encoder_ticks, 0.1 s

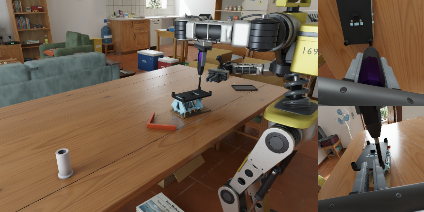R joints 20 35 -28 81 -57 73 -93, 423 -106 137, -2 99 -13, 100 2 0, 10. L joints 89 5 -87 80 -91 94 -46, 443 -46 235, 1 1 -100, 86 -51 0, 32. Torso joints 437. Base. Camera -271 1029 520, 63 -67 -38, -73 -69 1
2271,2446,1726,2973,1400,2884,995,10,3063,2100,1062,2953,1009,3113,1530,32,437,0,0,2048

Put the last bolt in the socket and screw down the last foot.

2271,2447,1726,2974,1400,2884,995,9,3064,2103,1063,2959,1008,3113,1533,22,437,0,0,2048
